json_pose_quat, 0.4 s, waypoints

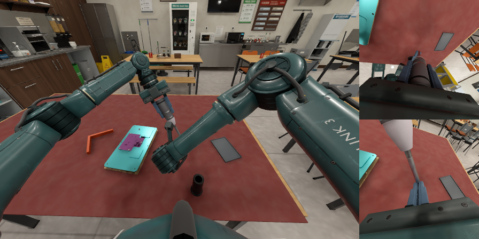R 476 -3 120, 80 -23 -55, 6 -89 46, 2. L 526 63 239, -27 -46 -85, 28 -88 39, 36. Base. Camera 116 2 523, 79 2 -61, 2 -100 0
{"right": {"position": [0.476, -0.003, 0.120], "rotation": [0.198, 0.871, 0.132, 0.431], "gripper": 0.002}, "left": {"position": [0.526, 0.063, 0.239], "rotation": [0.222, 0.955, 0.110, -0.166], "gripper": 0.036}, "base": [0.000, 0.000, 0.000]}

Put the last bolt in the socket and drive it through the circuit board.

{"right": {"position": [0.476, -0.003, 0.121], "rotation": [0.197, 0.870, 0.132, 0.431], "gripper": 0.000}, "left": {"position": [0.525, 0.063, 0.239], "rotation": [0.264, 0.938, -0.210, -0.080], "gripper": 0.000}}
